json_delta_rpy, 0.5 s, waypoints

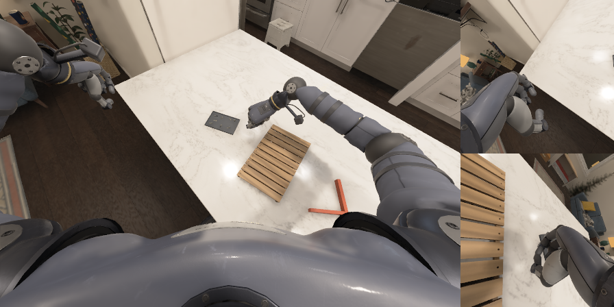R 537 -120 46, 23 8 -97, -34 94 -1, 0, tips 18 41 106, 19 53 107, 7 45 63, -10 43 56, -22 42 51. L 470 331 273, 0 0 -100, -98 -21 0, 18, tips 17 -24 106, 17 -70 108, 6 -44 74, -10 -40 66, -22 -39 59. Base. Camera 114 -1 595, 46 -1 -89, -2 -100 0

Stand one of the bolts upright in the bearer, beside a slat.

{"right": {"position": {"x": -27.4, "y": -73.6, "z": -6.7}, "rotation": {"roll": 4.9, "pitch": -13.1, "yaw": 28.2}, "grip": 0.01, "thumb": {"thumb_x": 0.2, "thumb_y": 4.8, "thumb_z": -2.6}, "index": {"index_x": 0.8, "index_y": -4.6, "index_z": -2.5}, "middle": {"middle_x": 0.0, "middle_y": -0.3, "middle_z": 0.7}, "ring": {"ring_x": -0.1, "ring_y": 0.3, "ring_z": -0.2}, "little": {"little_x": 0.7, "little_y": -0.8, "little_z": 0.7}}, "left": {"position": {"x": 0.0, "y": 0.0, "z": 0.2}, "rotation": {"roll": 0.0, "pitch": 0.0, "yaw": 0.1}, "grip": 0.19, "thumb": {"thumb_x": 0.2, "thumb_y": 0.3, "thumb_z": 0.8}, "index": {"index_x": -0.3, "index_y": -0.6, "index_z": 0.9}, "middle": {"middle_x": 0.0, "middle_y": -0.1, "middle_z": -0.2}, "ring": {"ring_x": -0.1, "ring_y": 0.0, "ring_z": -0.9}, "little": {"little_x": 0.1, "little_y": 0.0, "little_z": 0.0}}, "base": {"forward": 0.8, "left": 0.0, "turn_left": 0.0}}
